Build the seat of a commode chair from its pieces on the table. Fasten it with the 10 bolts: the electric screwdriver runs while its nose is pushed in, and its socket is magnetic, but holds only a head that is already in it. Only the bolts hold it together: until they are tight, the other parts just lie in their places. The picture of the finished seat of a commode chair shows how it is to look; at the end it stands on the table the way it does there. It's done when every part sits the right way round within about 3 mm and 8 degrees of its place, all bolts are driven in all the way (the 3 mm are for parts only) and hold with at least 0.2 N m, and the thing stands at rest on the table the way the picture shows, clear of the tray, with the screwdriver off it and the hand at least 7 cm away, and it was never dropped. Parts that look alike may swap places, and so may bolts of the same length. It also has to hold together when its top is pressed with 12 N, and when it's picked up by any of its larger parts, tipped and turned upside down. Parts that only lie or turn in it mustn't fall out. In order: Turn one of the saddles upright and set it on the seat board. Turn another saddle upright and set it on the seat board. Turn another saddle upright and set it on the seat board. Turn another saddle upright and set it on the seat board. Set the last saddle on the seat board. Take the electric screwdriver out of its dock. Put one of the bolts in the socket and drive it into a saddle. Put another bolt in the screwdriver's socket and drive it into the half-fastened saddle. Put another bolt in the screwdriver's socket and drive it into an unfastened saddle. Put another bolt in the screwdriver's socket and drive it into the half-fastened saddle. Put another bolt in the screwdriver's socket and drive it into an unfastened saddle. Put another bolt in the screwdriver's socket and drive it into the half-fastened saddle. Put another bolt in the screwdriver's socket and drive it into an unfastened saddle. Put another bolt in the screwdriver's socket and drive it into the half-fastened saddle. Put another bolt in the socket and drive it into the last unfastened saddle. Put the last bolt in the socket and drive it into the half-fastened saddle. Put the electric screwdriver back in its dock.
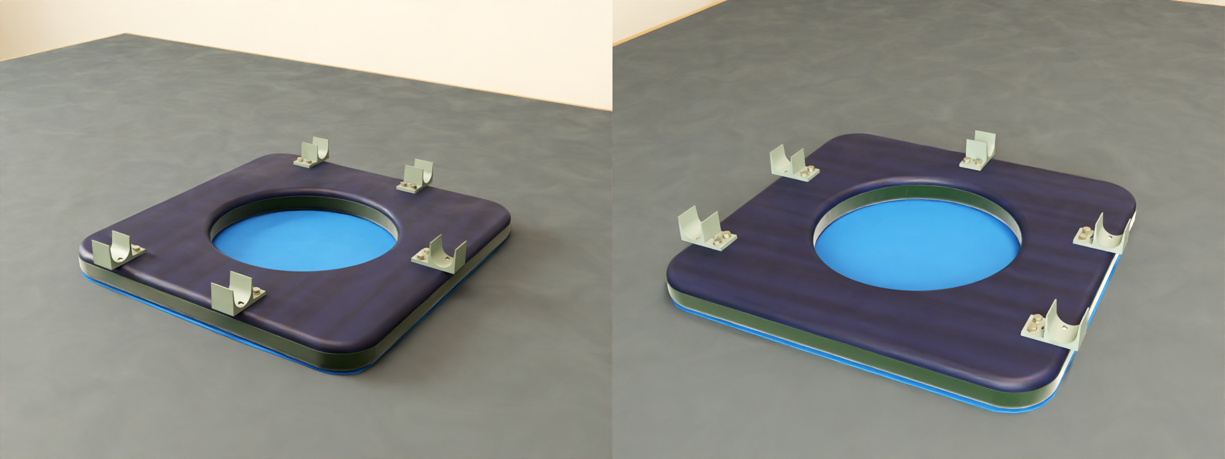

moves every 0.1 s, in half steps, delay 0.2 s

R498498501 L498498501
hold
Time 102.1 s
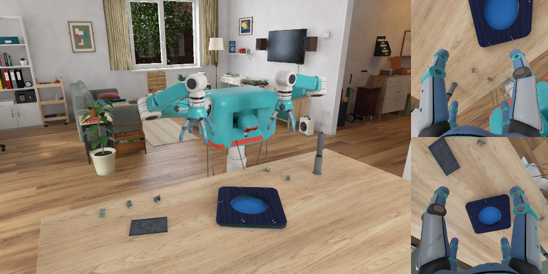C518 R490589523500600500590500544126t500427623i572500623m500572623r428500623e436568558 L586591560500600501410500456126t500573623i573500623m500427623r427500623e639554607

R500496503
hold
hold
hold
hold
hold
hold
hold
hold
hold
hold
hold
hold
hold
L500496503
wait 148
R501498502500498497500
R504500502499494496500
R506502501501490494500
R508504501501488492500
R514508502502484489500
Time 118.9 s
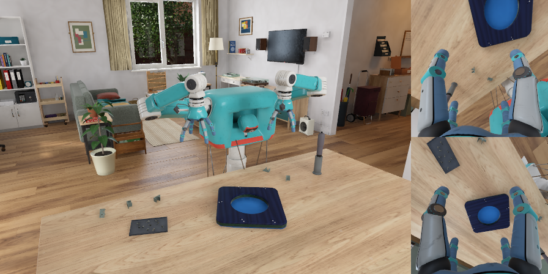C518 R491590523502600500588498547126t500427623i572500623m500572623r428500623e435568559 L586591560500600501410500456126t500573623i573500623m500427623r427500623e639554607

R515508504500480487500
R517510503501478484500
R520510503500476483500
R524510502500474480500
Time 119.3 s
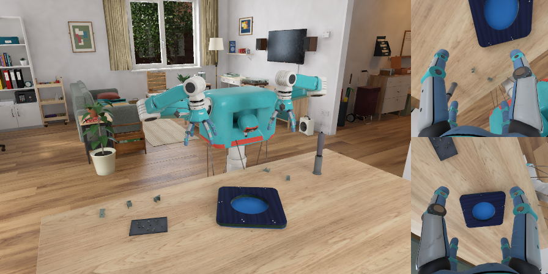C518 R495593523512599502579489560126t500427623i572500623m500572623r428500623e434570559 L586591560500600501410500456126t500573623i573500623m500427623r427500623e639554607

R524510502498470477500e492504509
R527510503495468474500
R528508504493468473500
R528506501491468472500e488508511
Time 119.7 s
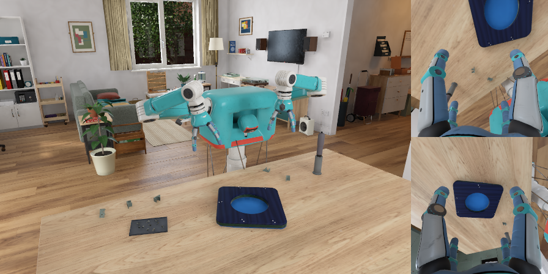C518 R500595523526596505564479574126t500427623i572500623m500572623r428500623e433571560 L586591560500600501410500456126t500573623i573500623m500427623r427500623e639554607

R530506500489468468500
R532504499485468466500e485508513
R530500497482468466500
R529498496478470464500e486506515
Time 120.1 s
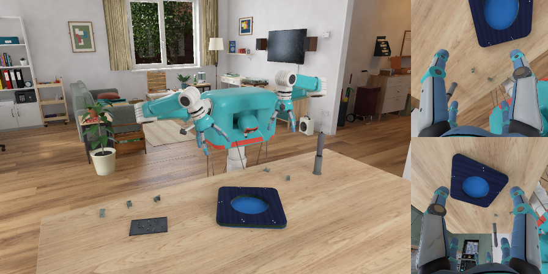C518 R507598523546589507538474589126t500427623i572500623m500572623r428500623e430574563 L586591560500600501410500456126t500573623i573500623m500427623r427500623e638555607

R528496494475472463500
R527490490470476463500e484504519
R524488485465480463500e483500520
R520484483464484465500e484502519
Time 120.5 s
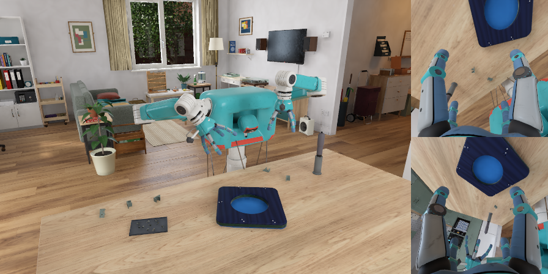C518 R514597521567574505510484598126t500427623i572500623m500572623r428500623e428576565 L586591560500600501410500456126t500573623i573500623m500427623r427500623e639555607

R530470497482492459500e490502513
R542450516508500454500e493500508
R545432521526506451500e498494504
R540432517534510452500e498496504
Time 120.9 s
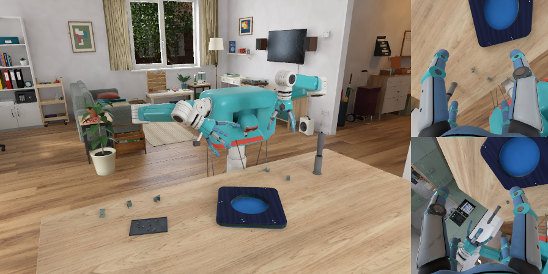C518 R521592519586551500500500600126t500427623i572500623m500572623r428500623e425576569 L586591560500600501410500456126t500573623i573500623m500427623r427500623e639554607

R532430506538514454500e498498504
R524430495540518456500e498494504
R515440487542522459500e498498504
R508448474546524461500e498498504
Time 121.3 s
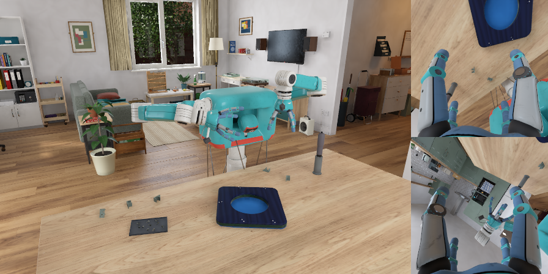C518 R530575521599514499505470595126t500427623i572500623m500572623r428500623e424574570 L586591560500600501410500456126t500573623i573500623m500427623r427500623e639554607

R502462466547526466500e498498504
R497472460550528470500e497496502
R491486457554528475500e497496502
R488504457556528478500e498496504
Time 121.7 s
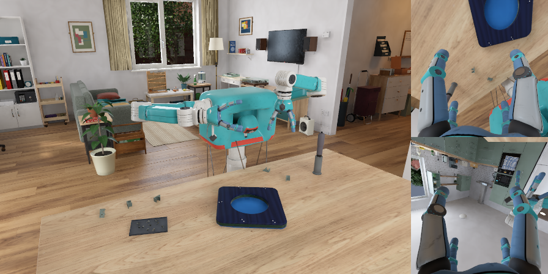C518 R531566513598492480510436576126t500427623i572500623m500572623r428500623e424573571 L586591560500600501410500456126t500573623i573500623m500427623r427500623e639554607

R488522457558528484500
R486534461560528490500
R485546469562526494500
R485558479562524496500
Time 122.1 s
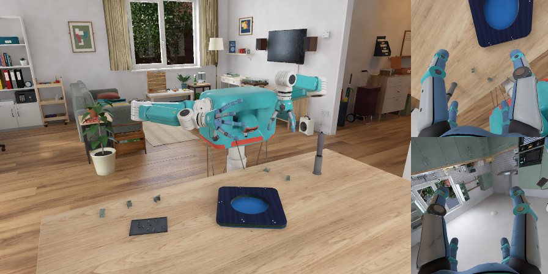C518 R529569504591493459513411544126t500427623i572500623m500572623r428500623e424573571 L586591560500600501410500456126t500573623i573500623m500427623r427500623e639555607

R486566491563520501500e498492504
R485568496556518508500
R484562492537516527500
R484534485506510545500e510496487
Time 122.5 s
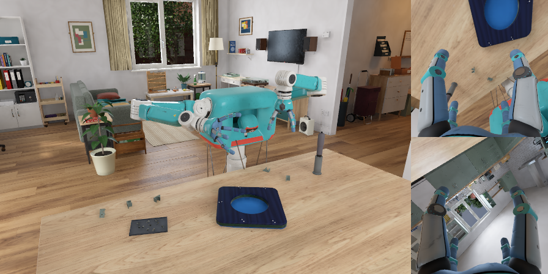C518 R525585499581518444517402493126t500427623i572500623m500572623r428500623e423572572 L586591560500600501410500456126t500573623i573500623m500427623r427500623e639554607

R480514483492504553500
R477514489492498556500
R477510499495492554500
R474518505500490554500
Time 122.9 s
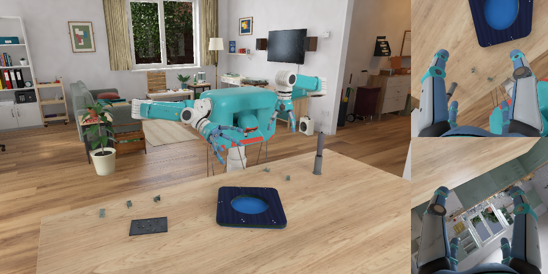C518 R520593496567546441552415492126t500427623i572500623m500572623r428500623e425571569 L586591560500600501410500456126t500573623i573500623m500427623r427500623e639555607

R469530505506488552500
R467534509511484552500e516498481
R466530515513480548500
R468522521515478544500
